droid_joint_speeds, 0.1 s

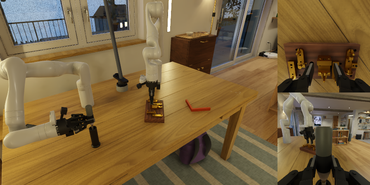R joints -61 71 -22 80 -43 98 145, 477 -445 175, 17 99 0, 99 -17 1, 31. L joints 46 37 4 96 -3 47 88, 413 -3 98, 1 0 -100, -78 63 0, 44. Camera 1186 -616 687, -73 49 -48, 57 82 -3

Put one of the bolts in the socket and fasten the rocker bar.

[-0.04, -0.31, -0.08, 0.11, -0.10, 0.09, -0.19, 0.76, 0.11, -0.26, 0.15, -0.19, -0.07, 0.45, 0.05, 0.48]
